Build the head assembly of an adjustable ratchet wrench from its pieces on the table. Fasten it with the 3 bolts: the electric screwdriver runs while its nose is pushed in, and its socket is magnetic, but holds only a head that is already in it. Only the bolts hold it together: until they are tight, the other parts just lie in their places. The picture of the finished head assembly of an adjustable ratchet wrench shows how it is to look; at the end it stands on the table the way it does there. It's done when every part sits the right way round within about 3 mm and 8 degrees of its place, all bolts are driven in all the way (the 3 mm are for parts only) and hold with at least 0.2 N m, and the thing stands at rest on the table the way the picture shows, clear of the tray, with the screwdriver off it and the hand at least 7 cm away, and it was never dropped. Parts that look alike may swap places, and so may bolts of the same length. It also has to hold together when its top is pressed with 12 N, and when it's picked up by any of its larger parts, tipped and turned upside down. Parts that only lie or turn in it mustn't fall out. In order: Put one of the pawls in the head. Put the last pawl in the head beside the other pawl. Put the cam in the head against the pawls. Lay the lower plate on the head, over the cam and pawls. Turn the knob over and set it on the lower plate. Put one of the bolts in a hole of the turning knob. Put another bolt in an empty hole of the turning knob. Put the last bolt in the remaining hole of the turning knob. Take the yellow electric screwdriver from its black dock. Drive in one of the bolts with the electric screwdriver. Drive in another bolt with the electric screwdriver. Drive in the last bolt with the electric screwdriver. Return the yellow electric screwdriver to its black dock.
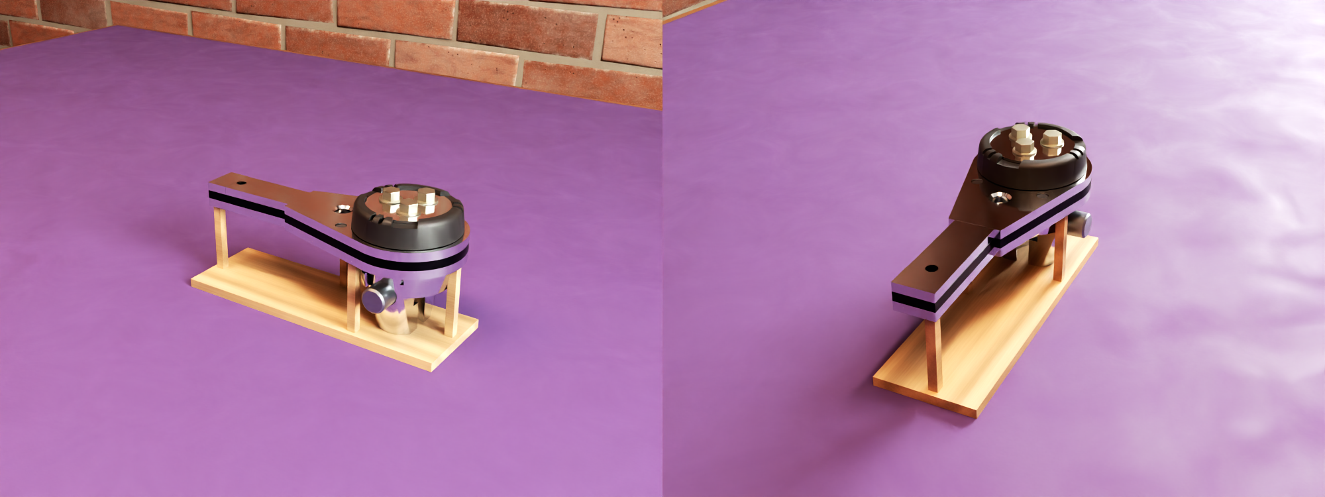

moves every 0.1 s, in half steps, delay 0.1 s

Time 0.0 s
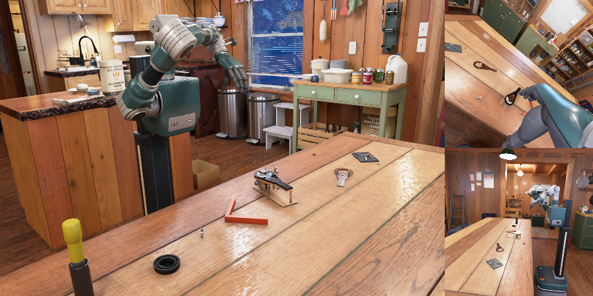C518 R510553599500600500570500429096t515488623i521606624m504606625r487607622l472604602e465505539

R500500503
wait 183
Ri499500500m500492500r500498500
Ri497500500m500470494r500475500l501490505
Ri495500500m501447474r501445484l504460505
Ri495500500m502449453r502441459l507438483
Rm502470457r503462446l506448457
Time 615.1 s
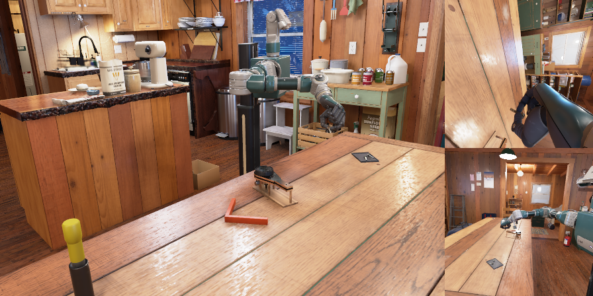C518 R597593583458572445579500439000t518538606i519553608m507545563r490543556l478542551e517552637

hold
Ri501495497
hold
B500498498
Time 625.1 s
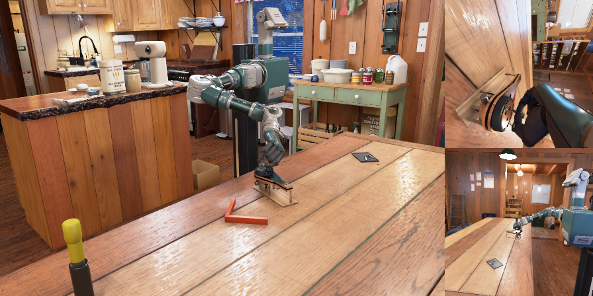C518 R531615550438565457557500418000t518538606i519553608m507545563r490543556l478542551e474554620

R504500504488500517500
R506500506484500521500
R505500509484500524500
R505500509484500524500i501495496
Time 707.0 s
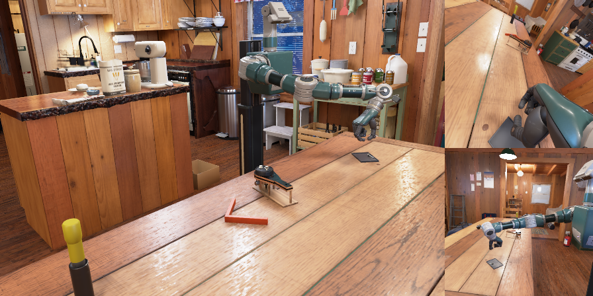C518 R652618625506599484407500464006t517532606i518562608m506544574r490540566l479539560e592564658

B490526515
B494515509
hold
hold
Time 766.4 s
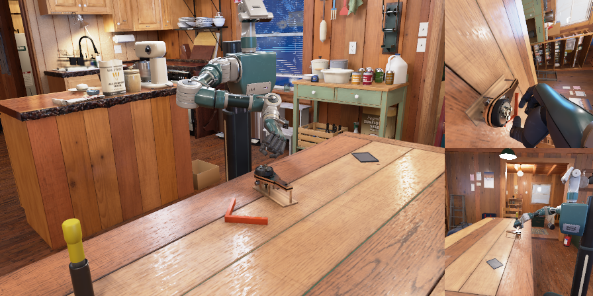C518 R535609558447577464556500417010t518529607i518565609m506543575r490541566l479539559e465556600

Rt500474517i502529517m498519539
Rt499465513i503535510m500552546
Rt500470505i505525502m501554532
Rt498483500i505512499m502539512
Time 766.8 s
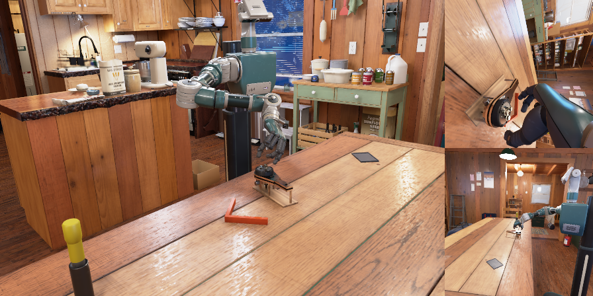C518 R535609558447577464556500417085t517495625i520602625m505587625r490541566l479539559e465556600

Rt498493498i504504499m501520500
Rt498498499
hold
hold
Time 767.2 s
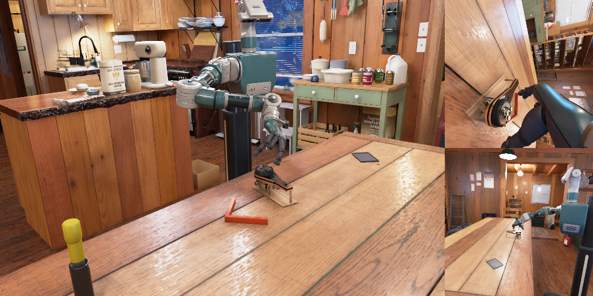C518 R535609558447577464556500417096t515488623i524604625m506606625r490541566l479539559e465556600

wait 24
R501496501t500511502i500494501m500494500
R500492500t500516502i500489501m500489500
R500482497502500496500i500490500m500488500e494486500
R500470492506500492500t500504500m500489500
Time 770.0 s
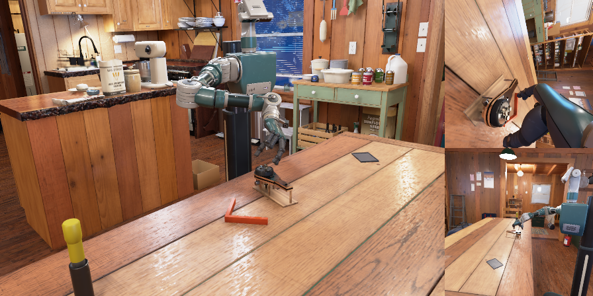C518 R535608557448578464556500417078t515502625i524593627m506596625r490541566l479539559e465554600

R502458484512500483500t500502500i500500499m500495500
R502448476519500474500t499500500m500499500
R501440466524500464500t500505500i500498500m500499500l500500499
R501436458528502457500t500509500i500496500m500497500r500500497l501500498
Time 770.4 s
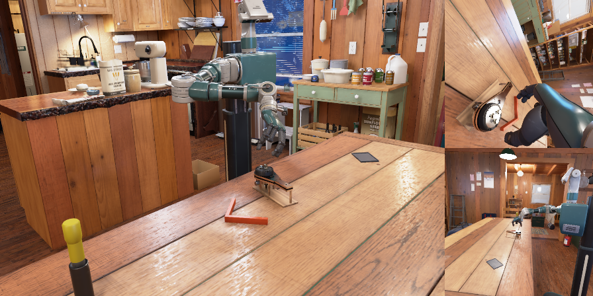C518 R536598552463590475556500417074t515504625i524593626m506592625r490541566l479539559e458550602

R500436450532502453500t500510500i500495500m500496500l501500497
R500436448532500453500t500509500i500495500m500495500r500500497
R499436449531500451500t500494500i501500500m500501500r500500502l500500502
R497440453531502451500i500502500m500502500r500500502e493492504
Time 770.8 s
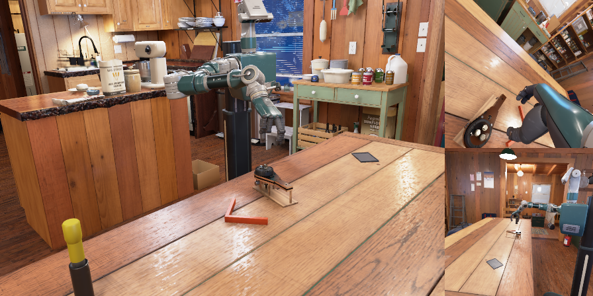C518 R537585542497600498556500417060t515513625i524587626m506587625r490541563l479539557e454548605

R495446457528502457500i500502500
R497456465524500464500r500500501
R498470477518500472500
R499480487510500482500
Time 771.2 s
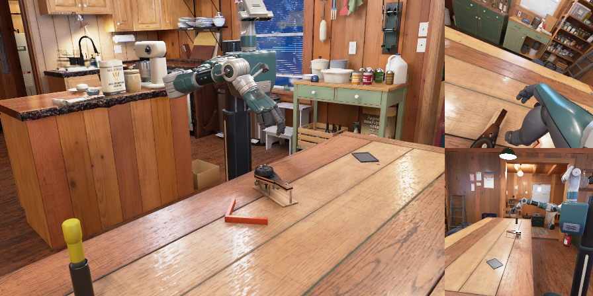C518 R537575534524596516555500417070t515505625i524589626m506589625r490541565l479539559e455547604

R502490496505500490500
hold
hold
R500498503
hold
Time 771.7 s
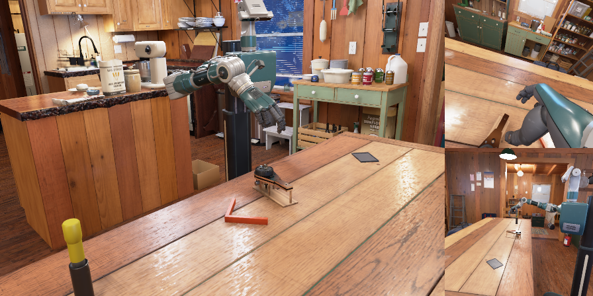C518 R537574533529594518555499417070t515505625i524589626m506589625r490541566l479539559e455548604

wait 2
B501498500
B502495500
B503491500
B504487500
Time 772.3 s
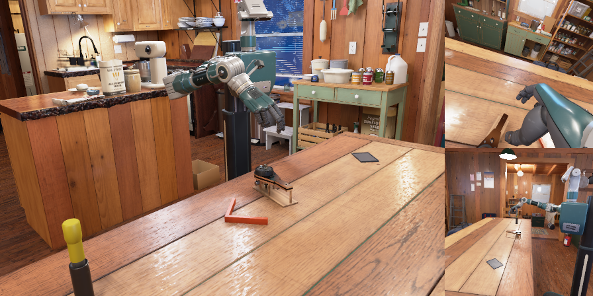C518 R536574532528594518555499417070t515505625i524589626m506589625r490541566l479539559e454548603

B506482501
B507479501
B508476501
B509473500
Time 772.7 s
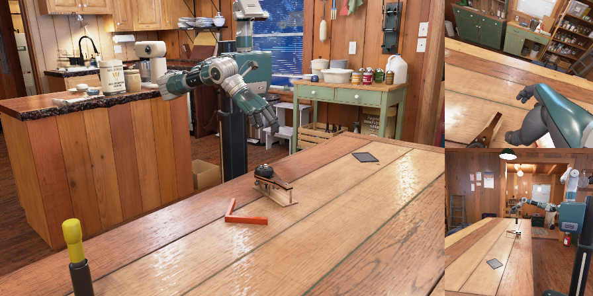C518 R529574525528594518555499417070t515505625i524589626m506589625r490541566l479539559e447548596

B510469500
B511466501
B512463501
B514460501
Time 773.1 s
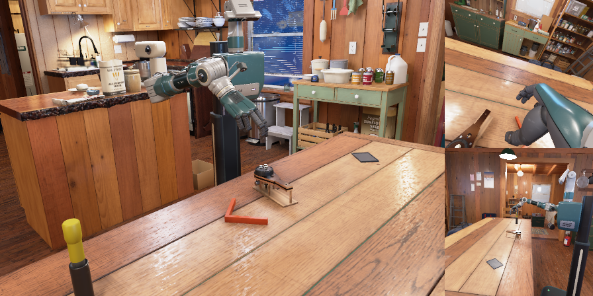C518 R519574515528594518556499417070t515505625i524589626m506589625r490541566l479539559e437548586

B515457501
B515455501
B515454501
B516452501
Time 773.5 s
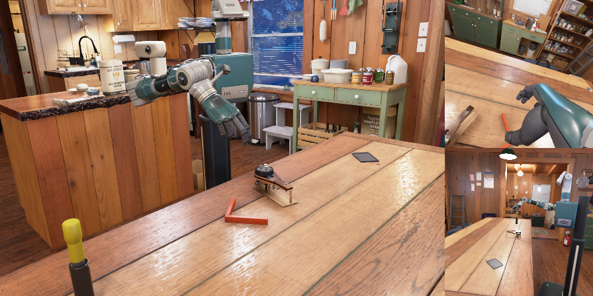C518 R505574501528594518556499417070t515505625i524589626m506589625r490541566l479539559e423548571

B517450501
B517448501
B518447501
B518447501
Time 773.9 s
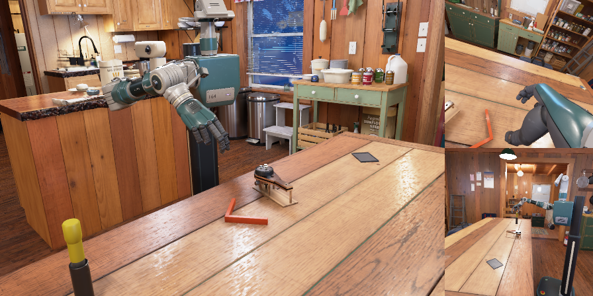C518 R489574485528594518556499417070t515505625i524589626m506589625r490541566l479539559e406548555

B518446501
B518446501
R501498504 B518446501
B518446501
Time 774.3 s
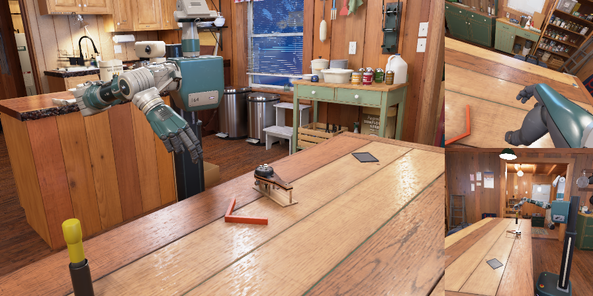C518 R472574467528594518556499417070t515505625i524589626m506589625r490541566l479539559e389548537

B518446502
B518447502
B517449501
B517450501
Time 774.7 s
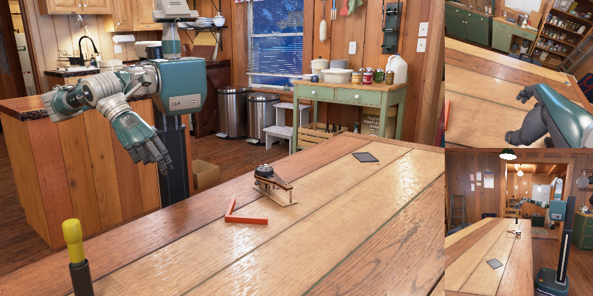C518 R456574450528594519557499418070t515505625i524589626m506589625r490541566l479539559e373548520

B516451501
B516453501
B515456501
B514458501
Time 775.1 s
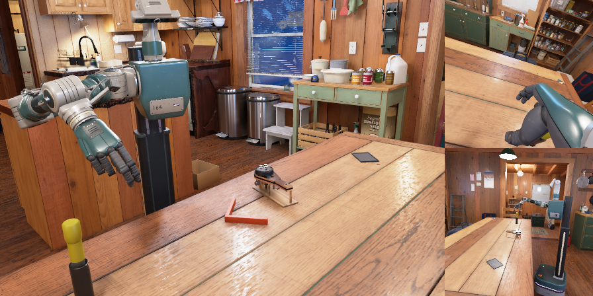C518 R441574435528594519557499418070t515505625i524589626m506589625r490541566l479539559e358548504

B513460501
B512463501
B511466501
B510469500
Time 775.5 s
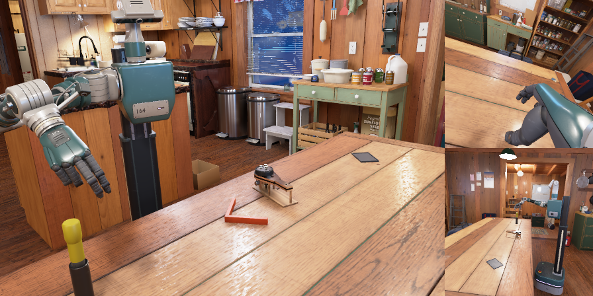C518 R429574423528594519557499418070t515505625i524589626m506589625r490541566l479539559e346548492

B509473500
B508476500
B507480501
B506483501
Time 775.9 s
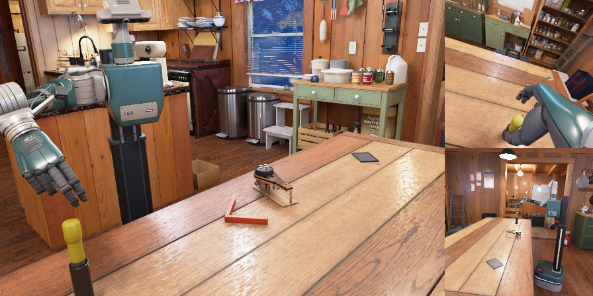C518 R422574415528594519557499418070t515505625i524589626m506589625r490541566l479539559e338548484

B505487501
B503490500
B502494500
hold
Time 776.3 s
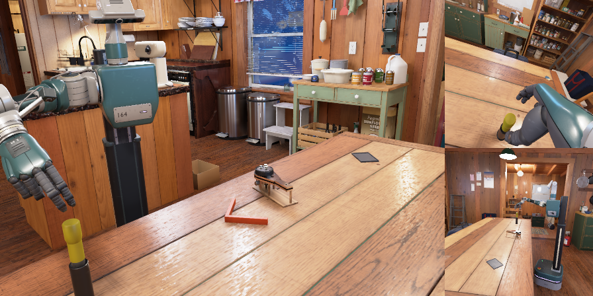C518 R419574412528594519557499418070t515505625i524589626m506589625r490541566l479539559e335548481

hold
hold
hold
hold
